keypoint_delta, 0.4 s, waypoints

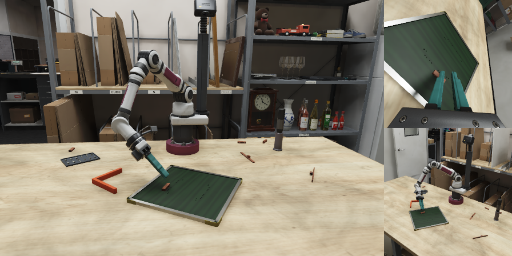R -89 391 838, 68 67 -28, 19 -54 -82, 17. Camera 1212, 0 25 97, 100 -2 0

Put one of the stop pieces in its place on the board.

R501495499472528507522479499
